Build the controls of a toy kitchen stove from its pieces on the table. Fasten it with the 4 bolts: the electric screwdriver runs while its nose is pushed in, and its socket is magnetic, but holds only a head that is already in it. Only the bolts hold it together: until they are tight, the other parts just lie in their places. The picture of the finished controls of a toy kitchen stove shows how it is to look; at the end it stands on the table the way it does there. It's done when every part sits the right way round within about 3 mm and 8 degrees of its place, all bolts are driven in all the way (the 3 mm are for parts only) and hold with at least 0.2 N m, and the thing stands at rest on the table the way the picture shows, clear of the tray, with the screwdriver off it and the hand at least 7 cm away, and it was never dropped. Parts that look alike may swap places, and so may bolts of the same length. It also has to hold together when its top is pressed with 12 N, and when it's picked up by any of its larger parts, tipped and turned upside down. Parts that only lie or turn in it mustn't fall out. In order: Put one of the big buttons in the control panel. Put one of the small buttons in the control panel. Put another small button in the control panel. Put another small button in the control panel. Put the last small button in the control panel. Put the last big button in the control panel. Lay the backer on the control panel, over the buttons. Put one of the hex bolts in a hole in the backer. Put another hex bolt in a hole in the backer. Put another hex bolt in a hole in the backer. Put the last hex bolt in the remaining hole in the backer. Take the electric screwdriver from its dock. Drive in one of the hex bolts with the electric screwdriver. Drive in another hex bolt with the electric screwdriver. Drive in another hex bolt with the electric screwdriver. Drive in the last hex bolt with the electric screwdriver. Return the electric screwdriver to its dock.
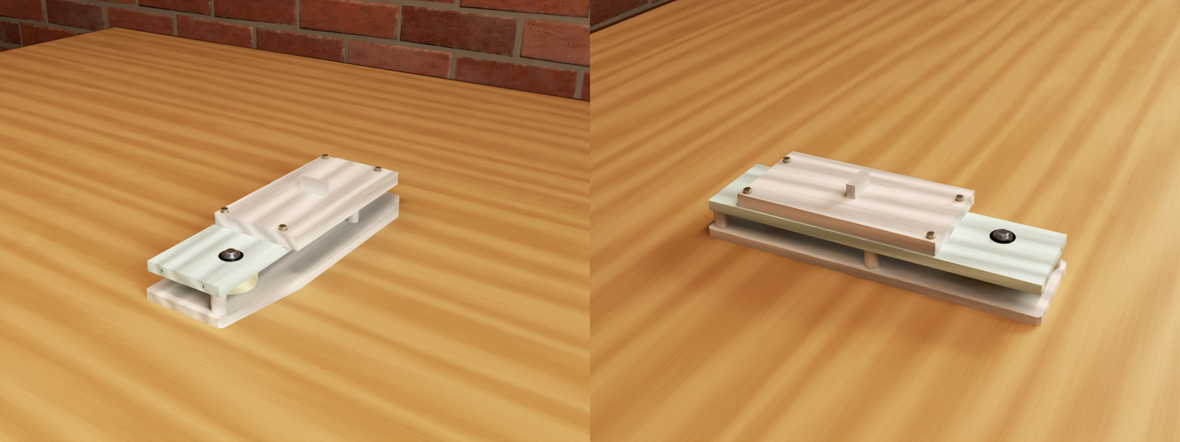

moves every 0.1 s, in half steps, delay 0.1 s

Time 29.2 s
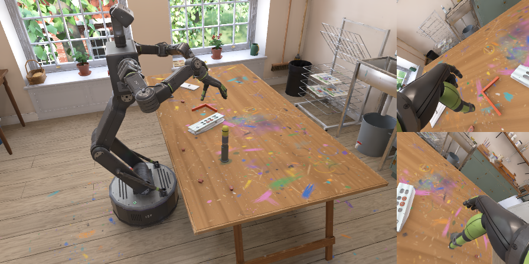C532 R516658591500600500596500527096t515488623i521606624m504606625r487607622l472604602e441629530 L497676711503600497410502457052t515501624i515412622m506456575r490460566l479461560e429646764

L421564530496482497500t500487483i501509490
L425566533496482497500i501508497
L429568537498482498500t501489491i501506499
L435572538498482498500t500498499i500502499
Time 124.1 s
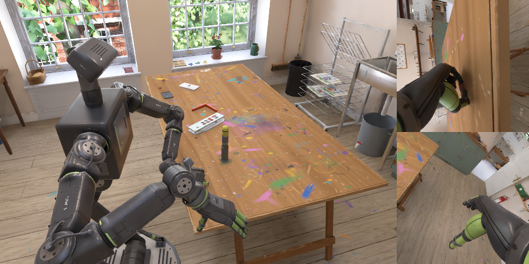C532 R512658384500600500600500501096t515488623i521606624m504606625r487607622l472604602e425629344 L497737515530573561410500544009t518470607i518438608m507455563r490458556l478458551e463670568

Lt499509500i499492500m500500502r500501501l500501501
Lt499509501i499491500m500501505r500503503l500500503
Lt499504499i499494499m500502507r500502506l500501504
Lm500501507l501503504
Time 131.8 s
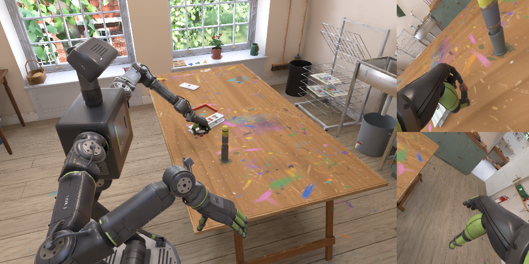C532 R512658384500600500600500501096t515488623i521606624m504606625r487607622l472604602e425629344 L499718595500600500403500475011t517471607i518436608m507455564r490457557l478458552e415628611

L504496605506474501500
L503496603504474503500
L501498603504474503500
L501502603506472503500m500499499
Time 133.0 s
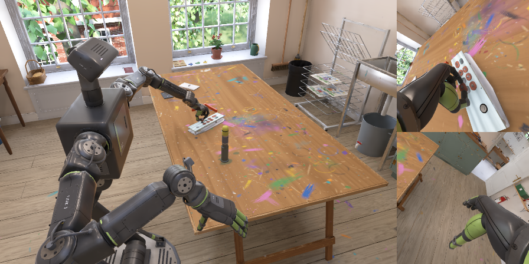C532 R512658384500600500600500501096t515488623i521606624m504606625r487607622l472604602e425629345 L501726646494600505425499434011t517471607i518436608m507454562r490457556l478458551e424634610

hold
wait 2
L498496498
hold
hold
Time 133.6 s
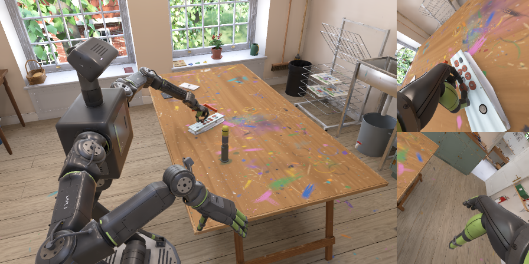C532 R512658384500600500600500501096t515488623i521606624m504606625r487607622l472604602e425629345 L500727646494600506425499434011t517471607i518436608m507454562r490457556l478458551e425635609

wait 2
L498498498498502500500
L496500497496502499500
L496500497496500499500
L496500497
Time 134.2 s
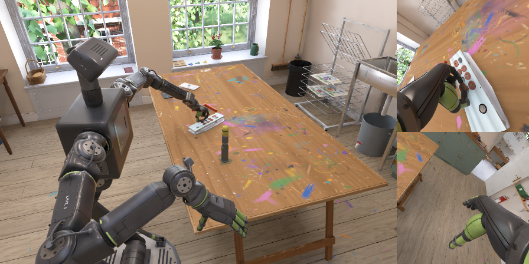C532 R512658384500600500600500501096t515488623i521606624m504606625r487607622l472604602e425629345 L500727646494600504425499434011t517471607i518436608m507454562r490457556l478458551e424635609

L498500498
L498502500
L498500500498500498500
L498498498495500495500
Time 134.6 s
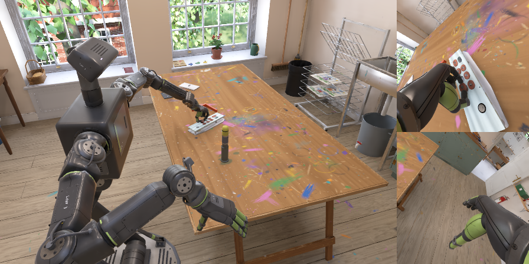C532 R512658384500600500600500501096t515488623i521606624m504606625r487607622l472604602e425629345 L500728645494600503425498434011t517471607i518436608m507454562r490457556l478458551e425635609

L498498498493500493500
L496500499491500491500
L496500499489500491500
L496500501487500488500
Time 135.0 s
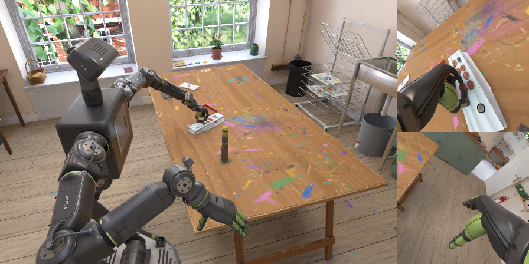C532 R512658384500600500600500501096t515488623i521606624m504606625r487607622l472604602e425629345 L500728645499600498425498434011t517471607i518436608m507454562r490457556l478458551e424635610

L496500501487500488500
L496500501489500491500
L496498501493500493500
hold
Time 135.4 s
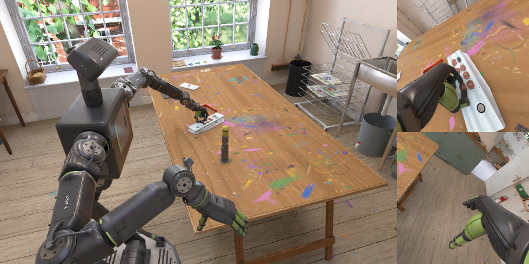C532 R512658384500600500600500501096t515488623i521606624m504606625r487607622l472604602e425629345 L500729645507599489425498434011t517471607i518436608m507454562r490457556l478458551e423635610

hold
hold
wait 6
L498498500
L498502500
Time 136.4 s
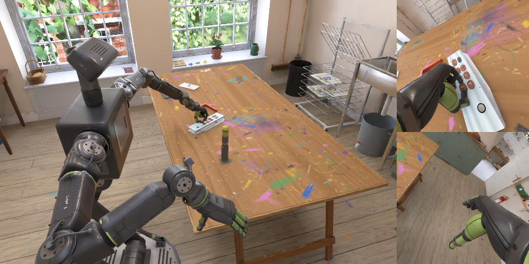C532 R512658384500600500600500501096t515488623i521606624m504606625r487607622l472604602e425629345 L500729645508599488425498434011t517471607i518436608m507454562r490457556l478458551e423635610

L498506500
L498506500
L498504500t500495497i501506497
Lt500499500i500501500
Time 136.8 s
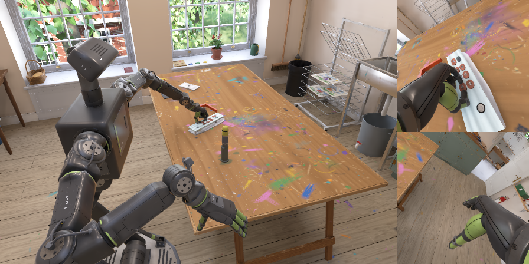C532 R512658384500600500600500501096t515488623i521606624m504606625r487607622l472604602e425629345 L500730645508599488425498434011t517471607i518436608m507454562r490457556l478458551e423636609

Lt500502500i500498500
Lt499505501i499496500
Lt499506501i499495500
Lt500503500i500496500m500501504r500502502l500501501
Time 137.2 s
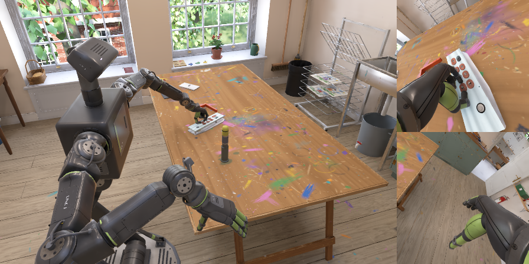C532 R512658384500600500600500501096t515488623i521606624m504606625r487607622l472604602e425629345 L500731646508599488425498434014t517473607i517435608m507454562r490457556l478458551e424636609

Li500498500m500502507r500501504l501503503
Lt501499499m500502507
L498496498m500500506r500500502l500501502
L500492498m500500504r500500502l500500502
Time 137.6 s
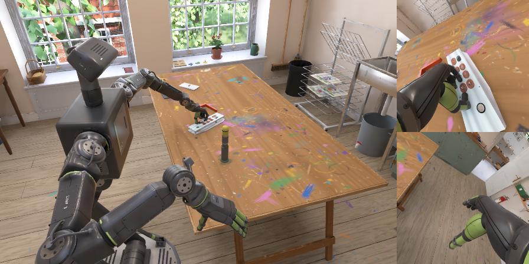C532 R512658384500600500600500501096t515488623i521606624m504606625r487607622l472604602e425629345 L500731646508599488425498434018t517476607i517431608m507457569r490458560l479461554e424636609

Lm500500503l500499504
L498494500r500500502
Lm499500501r500500502l500500502
Lr500500502l500500501
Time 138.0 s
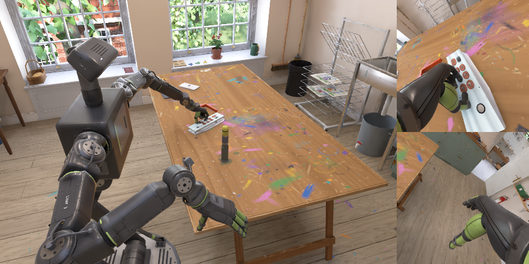C532 R512658384500600500600500501096t515488623i521606624m504606625r487607622l472604602e425629345 L500730645508599488425498434017t517476607i517431608m507457573r490458562l478460558e423636609

Lm500500501r500500502
Lr500500502l501500501
hold
Lr500501501
Ll500501501
Lr500501501
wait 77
Le494506499
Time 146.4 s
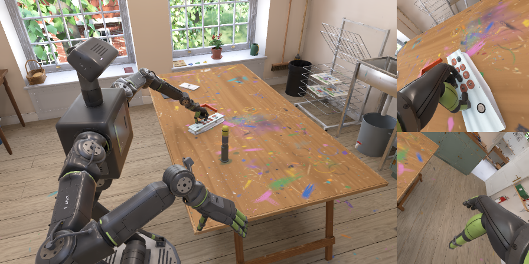C532 R512658384500600500600500501096t515488623i521606624m504606625r487607622l472604602e425629345 L500730645508599488425498434017t517476607i517431608m506457574r490460566l479461560e423636609

hold
Le490512501
hold
Le488514498
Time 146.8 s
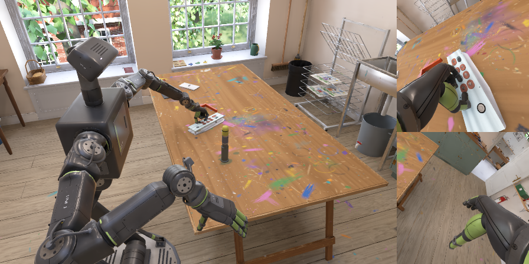C532 R512658384500600500600500501096t515488623i521606624m504606625r487607622l472604602e425629344 L500730645509599488425499434017t517476607i517431608m506457574r490460566l479461560e422637609

hold
Le488516498
hold
L498498498e488518498
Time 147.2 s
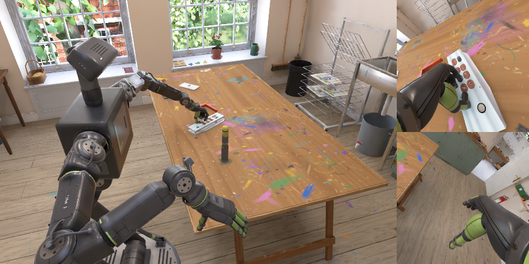C532 R512658384500600500600500501096t515488623i521606624m504606625r487607622l472604602e425629344 L500730646508599488425498434017t517476607i517431608m506457574r490460566l479461560e420640609

Le486520496
Le487522494
Le489520494
Le489524494
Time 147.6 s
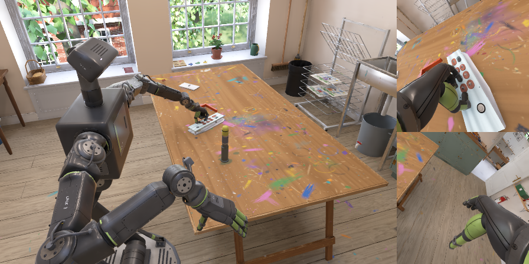C532 R512657384500600500600500501096t515488623i521606624m504606625r487607622l472604602e425629345 L500730646508599488425498434017t517476607i517431608m506457574r490460566l479461560e417644609

Le487528492
Le487532490
Le487534488
Le488538486
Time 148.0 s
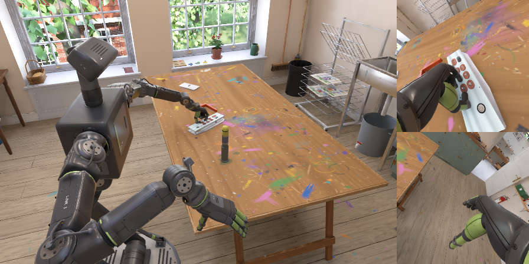C532 R512658384500600500600500501096t515488623i521606624m504606625r487607622l472604602e425629344 L500730646508599488425498434017t517476607i517431608m506457574r490460566l479461560e415650607

Le490542485
Le492544481
Le495546477
Le499548474
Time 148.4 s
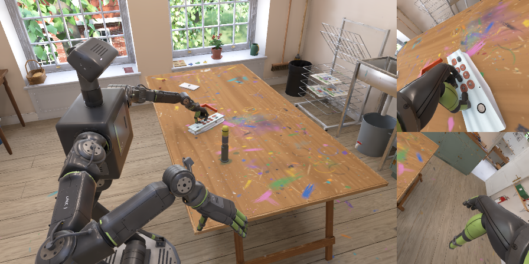C532 R512658384500600500600500501096t515488623i521606624m504606625r487607622l472604602e425630345 L500730646508599488425498434017t517476607i517431608m506457574r490460566l479461560e412659604

Le504548470
Le505536476
hold
hold
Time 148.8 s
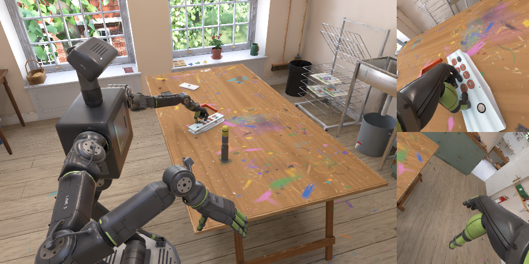C532 R512658384500600500600500501096t515488623i521606624m504606625r487607622l472604602e425629344 L500730646508599488425498434017t517476607i517431608m506457574r490460566l479461560e413668598

hold
hold
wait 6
L498492498
L498488498
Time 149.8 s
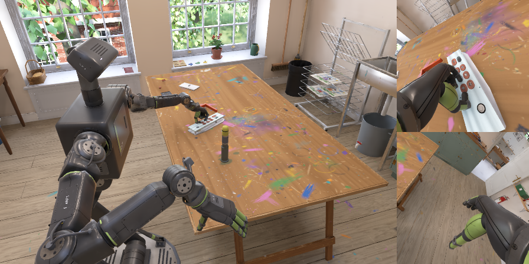C532 R512658384500600500600500501096t515488623i521606624m504606625r487607622l472604602e425629345 L500730645508599488425498434017t517476607i517431608m506457574r490460566l479461560e413668598

L498482498
L498478498
L500468500
L502460502500498500500
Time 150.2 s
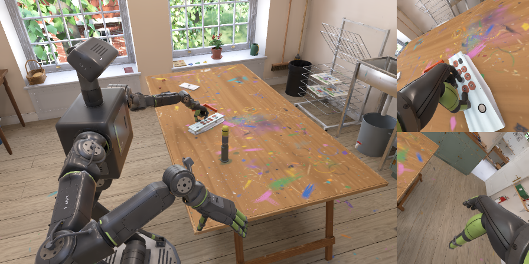C532 R512658384500600500600500501096t515488623i521606624m504606625r487607622l472604602e425629345 L500726645508599488425498434017t517476607i517431608m506457574r490460566l479461560e412667599

L511444508498490498500
L519436511496484497500t500503500i500497500
L526450514497480496500
L530478516497480496500
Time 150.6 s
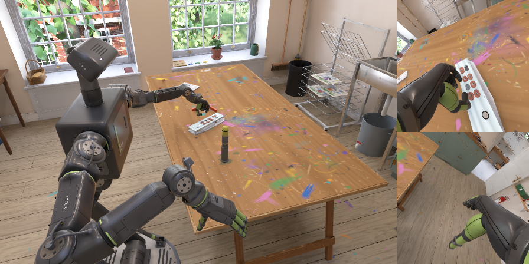C532 R512658384500600500600500501096t515488623i521606624m504606625r487607622l472604602e425629345 L503714647511599488430499428019t517477607i517429608m506457574r490460566l479461560e412663601

L524504513499482496500
L517516508498486498500
L508512503500492498500
L502502500
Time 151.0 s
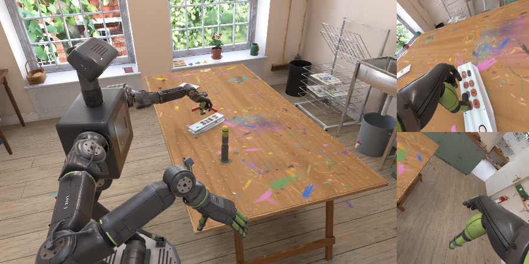C532 R512658384500600500600500501096t515488623i521606624m504606625r487607622l472604602e425629345 L509716650515598487440498420022t517478607i517428608m506457574r490460566l479461560e419664600

hold
L498498500500500500500
hold
hold
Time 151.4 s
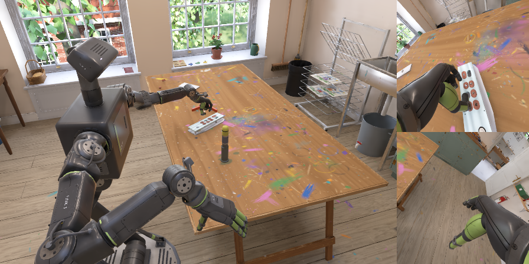C532 R512658384500600500600500501096t515488623i521606624m504606625r487607622l472604602e425629344 L509716650515598488440499420022t517478607i517428608m506457574r490460566l479461560e420665599

hold
hold
L496496497 B499502500
B498508500
B496514500
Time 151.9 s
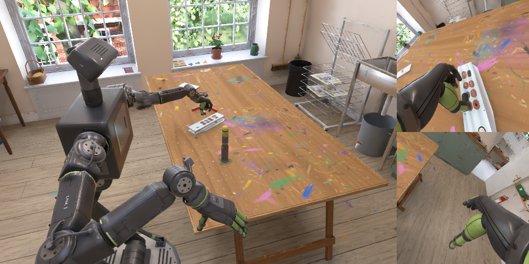C532 R512658384500600500600500501096t515488623i521606624m504606625r487607622l472604602e425629345 L509716650515598488440499420022t517478607i517428608m506457574r490460566l479461560e419665600

B495521500
B493527500
B491533500
B489538500
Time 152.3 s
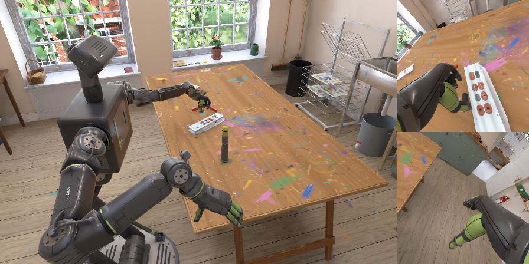C532 R509658394500600500600500501096t515488623i521606624m504606625r487607622l472604602e422629353 L506716660515598488440499420022t517478607i517428608m506457574r490460566l479461560e417665608

B488543500
B487548500
B486553500
B485556500
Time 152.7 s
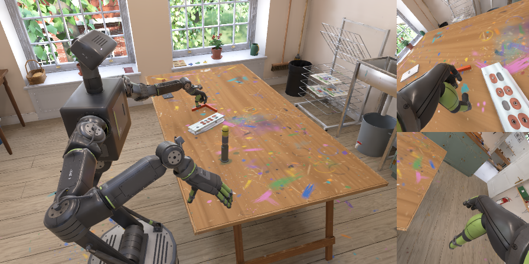C532 R504658413500600500600500501096t515488623i521606624m504606625r487607622l472604602e417629371 L500715679515598488440499420022t517478607i517428608m506457574r490460566l479461560e412665626

B484559500
B484562500
B483564500
B482565500
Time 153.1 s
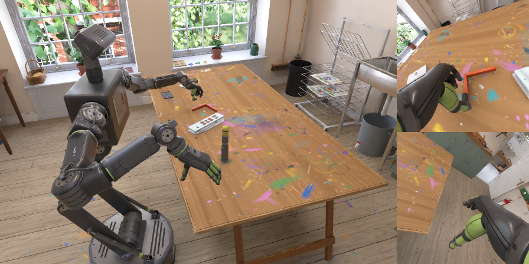C532 R497658439500600500600500501096t515488623i521606624m504606625r487607622l472604602e410629396 L493716705515598488440499420022t517478607i517428608m506457574r490460566l479461560e405665652

B482566500
L498498500 B483566500
B483565500
B483564500
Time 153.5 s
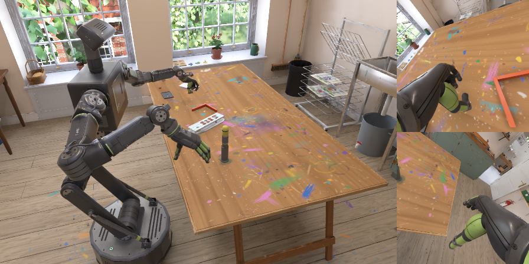C532 R489658468500600500600500501096t515488623i521606624m504606625r487607622l472604602e402629425 L485716734515598488440499420022t517478607i517428608m506457574r490460566l479461560e397665680

B483562500
B483559500
B484556500
B486553500
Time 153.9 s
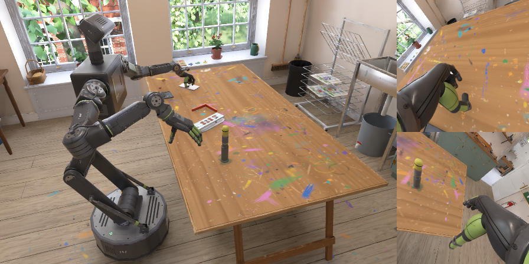C532 R481657495500600500600500501096t515488623i521606624m504606625r487607622l472604602e395629451 L478716760515598487440499420022t517478607i517428608m506457574r490460566l479461560e390665706

B487549500
B488544500
B490539500
B491533500
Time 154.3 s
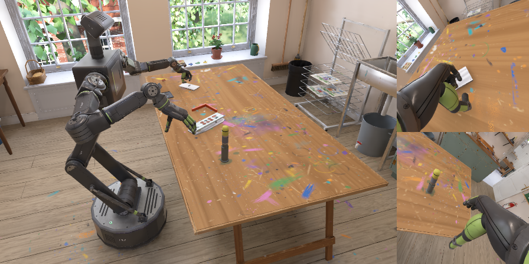C532 R476657515500600500600500501096t515488623i521606624m504606625r487607622l472604602e389629473 L472716781515598487440499420022t517478607i517428608m506457574r490460566l479461560e384665728

B492527500
B494521500
B496515500
B498509500
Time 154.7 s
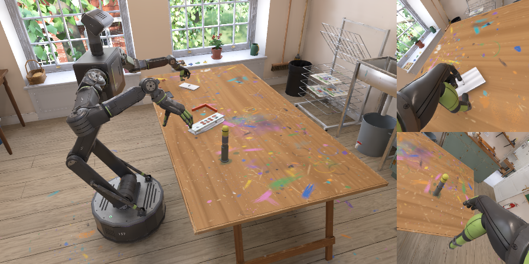C532 R472657526500600500600500501096t515488623i521606624m504606625r487607622l472604602e385629485 L469716792515598488440499420022t517478607i517428608m506457574r490460566l479461560e380665740

hold
hold
hold
hold
